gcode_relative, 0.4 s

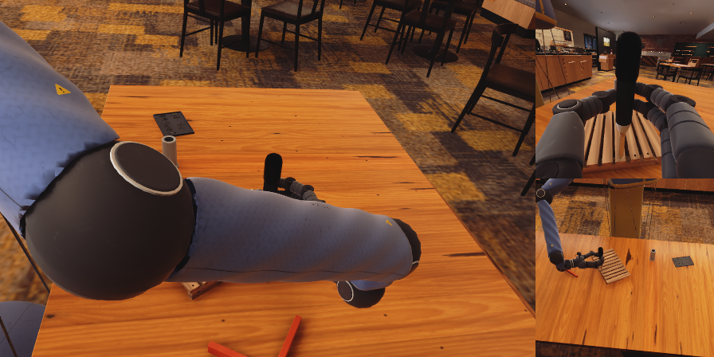R 664 -405 182, -6 100 -1, 100 6 0, 21, tips 0 -22 175, 15 22 177, -15 22 177. Base. Camera 275 -962 708, 46 67 -58, 86 -50 10

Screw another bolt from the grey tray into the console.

G91 G1 X0.0 Y-0.4 Z0.3 A0.0 B0.0 C0.0 S6.3
